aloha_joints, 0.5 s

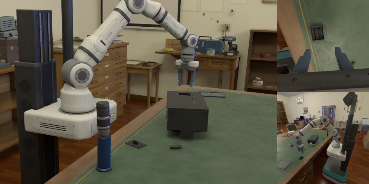R joints -51 36 88 0 56 -32, 435 458 94, 0 0 -100, 99 -12 0, 53. Torso joints 380. Base. Camera 793 -1250 461, -33 91 -24, 94 35 3
[-0.886, 0.626, 1.536, -0.002, 0.984, -0.564, 0.48, 0.380, 0.000, 0.000, 0.000]

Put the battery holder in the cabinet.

[-0.928, 0.712, 1.527, 0.003, 0.902, -0.541, 0.48, 0.380, 0.000, 0.000, 0.000]
